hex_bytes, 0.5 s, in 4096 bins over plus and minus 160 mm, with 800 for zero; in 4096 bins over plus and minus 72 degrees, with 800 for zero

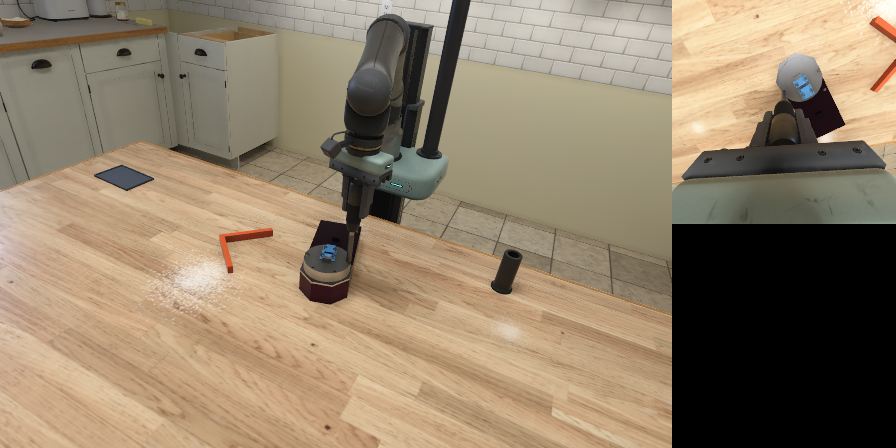R 72 410 718, 0 100 -1, -79 1 61, 30. Base. Camera 617, 4 53 85, 100 -8 0

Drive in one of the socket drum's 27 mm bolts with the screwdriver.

800800800800800800FCD800800800
